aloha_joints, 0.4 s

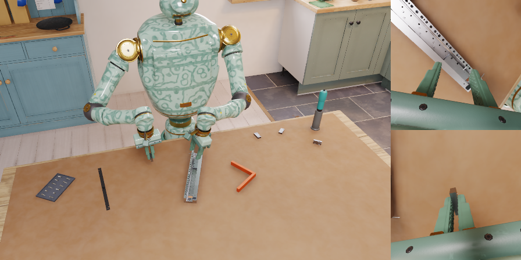R joints 31 41 -39 119 96 -129 92, 390 -224 99, 3 5 -100, 7 -100 -5, 9. L joints 48 4 -52 86 94 -127 28, 430 -29 105, -12 -21 -97, -96 -23 17, 48. Torso joints 342. Base. Camera 1578 -330 1108, -78 21 -60, 27 96 -1
[0.841, 0.063, -0.915, 1.499, 1.640, -2.219, 0.495, 0.43, 0.537, 0.723, -0.678, 2.069, 1.676, -2.246, 1.604, 0.08, 0.342, 0.000, 0.000, 0.000]

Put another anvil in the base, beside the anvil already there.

[0.869, 0.089, -0.840, 1.452, 1.787, -2.138, 0.872, 0.43, 0.569, 0.683, -0.657, 2.087, 1.717, -2.270, 1.165, 0.05, 0.341, 0.000, 0.000, 0.000]
